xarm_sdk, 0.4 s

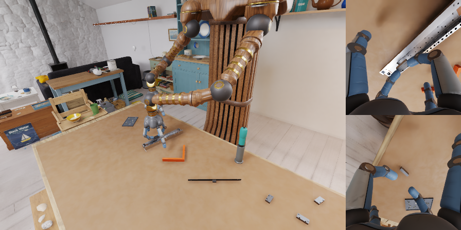R 400 -397 77, 0 0 -100, 98 -18 0, 48, tips 0 -34 163, 146 0 158, 0 34 163, -144 0 159. L 625 -122 50, 0 0 -100, -98 19 0, 32, tips 0 27 164, 116 0 177, 0 -25 163, -116 0 177. Base. Camera 1161 658 737, -59 -65 -49, -71 70 -7
right.set_servo_cartesian([399.9, -397.0, 77.0, -179.9, 0.0, 79.4])
right.set_gripper_position(209)
right.move_thumb(0.0, -34.0, 162.8)
right.move_index(145.6, -0.1, 157.9)
right.move_middle(0.1, 33.6, 163.0)
right.move_ring(-144.3, 0.0, 159.2)
left.set_servo_cartesian([624.8, -122.4, 49.7, -179.9, -0.2, -101.1])
left.set_gripper_position(140)
left.move_thumb(0.0, 26.5, 163.5)
left.move_index(115.7, 0.0, 177.0)
left.move_middle(0.0, -25.1, 163.2)
left.move_ring(-115.6, 0.0, 176.9)
base.move(0.0, 0.0, 0.0)

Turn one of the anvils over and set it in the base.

right.set_servo_cartesian([400.1, -396.9, 76.7, -180.0, 0.0, 79.4])
right.move_index(145.8, -0.1, 158.2)
right.move_middle(0.1, 33.7, 163.0)
right.move_ring(-146.0, 0.0, 157.6)
left.set_servo_cartesian([625.1, -122.4, 43.3, -180.3, 0.2, -101.6])
left.set_gripper_position(76)
left.move_thumb(0.0, 16.4, 157.1)
left.move_index(115.5, 0.0, 177.0)
left.move_middle(0.0, -9.3, 152.3)
left.move_ring(-115.9, 0.0, 176.8)
base.move(0.1, 0.0, 0.0)
